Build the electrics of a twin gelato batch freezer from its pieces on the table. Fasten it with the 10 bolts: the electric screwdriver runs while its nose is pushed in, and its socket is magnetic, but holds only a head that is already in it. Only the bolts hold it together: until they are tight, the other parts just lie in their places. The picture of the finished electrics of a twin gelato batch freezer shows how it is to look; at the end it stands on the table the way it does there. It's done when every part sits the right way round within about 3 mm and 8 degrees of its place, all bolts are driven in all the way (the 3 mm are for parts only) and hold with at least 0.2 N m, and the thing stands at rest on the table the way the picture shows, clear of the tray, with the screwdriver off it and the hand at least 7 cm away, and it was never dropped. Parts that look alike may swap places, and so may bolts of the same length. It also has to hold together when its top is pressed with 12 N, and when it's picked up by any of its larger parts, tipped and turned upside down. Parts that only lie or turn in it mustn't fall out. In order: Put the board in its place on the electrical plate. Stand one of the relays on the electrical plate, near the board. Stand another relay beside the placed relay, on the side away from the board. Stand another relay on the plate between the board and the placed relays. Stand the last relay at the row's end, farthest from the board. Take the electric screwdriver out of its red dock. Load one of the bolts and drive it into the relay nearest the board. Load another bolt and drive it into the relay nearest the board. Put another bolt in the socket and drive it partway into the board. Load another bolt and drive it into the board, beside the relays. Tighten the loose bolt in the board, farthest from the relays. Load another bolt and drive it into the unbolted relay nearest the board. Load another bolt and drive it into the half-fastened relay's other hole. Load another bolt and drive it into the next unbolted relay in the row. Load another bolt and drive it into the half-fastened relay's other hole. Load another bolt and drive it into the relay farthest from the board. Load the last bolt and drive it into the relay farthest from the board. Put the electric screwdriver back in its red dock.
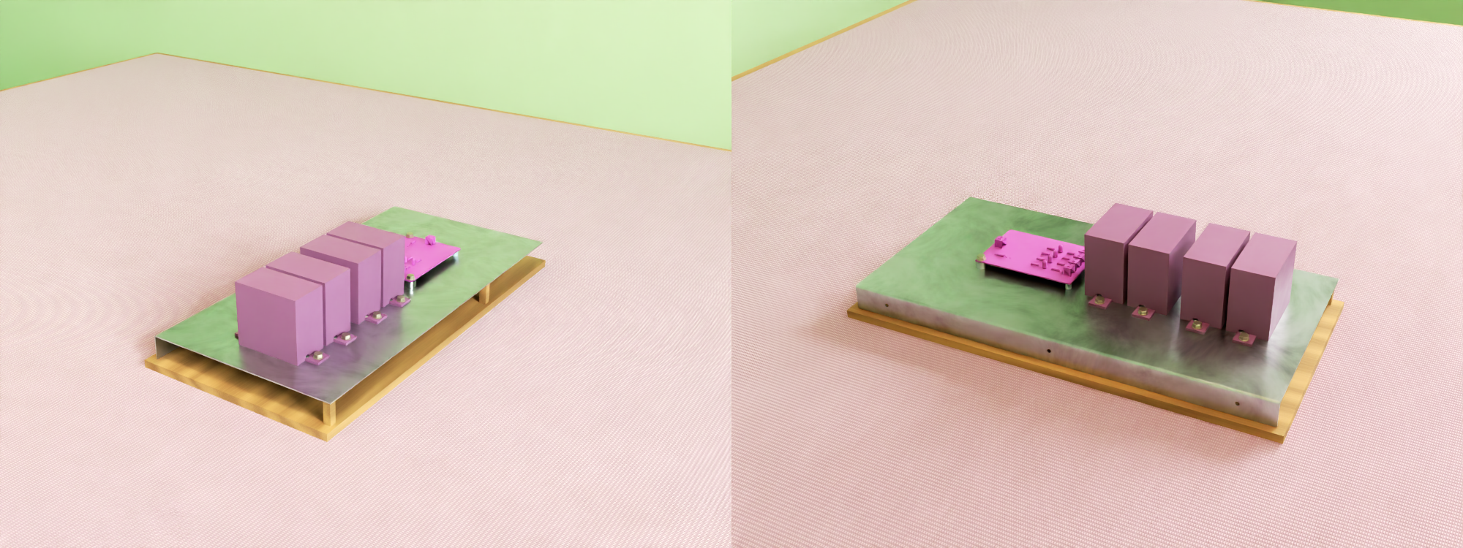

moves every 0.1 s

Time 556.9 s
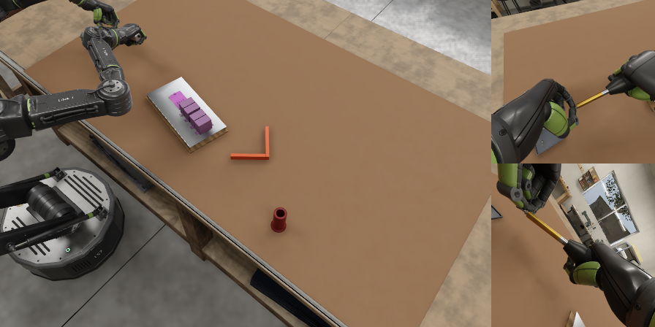C557 R391748542543588519537463585000t536565602i520536570m506535570r491531566l478529563e394712442 L358746560521584450435474429000t517460606i519447608m506455563r489457556l478458551e257717557

R494501503
Lt504485490
R495500502
R495499502
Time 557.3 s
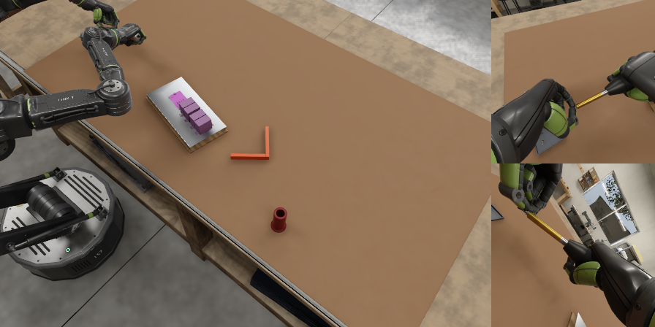C557 R390749543543588520537463585000t536565602i520536570m506535570r491531566l478529563e394713442 L358747560521584450435474429000t516459606i519447608m506455563r489457556l478458551e257717557

R495499502t498504498
hold
hold
hold
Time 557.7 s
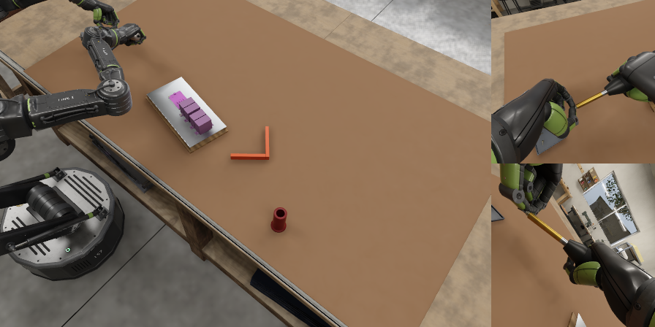C557 R390749543543588520537463585000t536565602i520536570m506535570r491531566l478529563e394713443 L358747560521584450435474429000t516459606i519447608m506455563r489457556l478458551e257717557

hold
Lt505485489
Rl501511487
Rr498510487 Lt504487491i502511493
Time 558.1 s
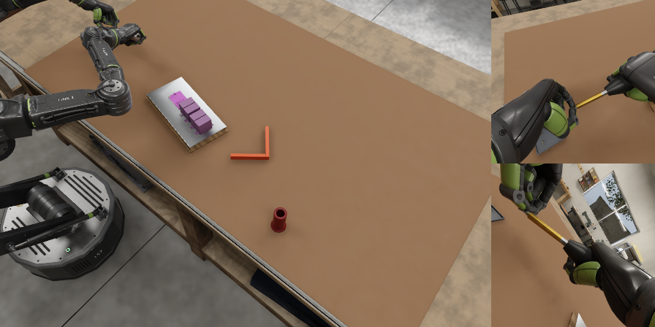C557 R390749543543588520537463585000t536565602i520536570m506535570r491531566l478529563e394713443 L358747560521584450435474429000t517460606i519447608m506455563r489457556l478458551e257717557

Lt504490493i502509495
R497499500 Lt503493495i501507496
R498498499 Lt502495497i500505497
R499497498 L502498496t502496498i501504497
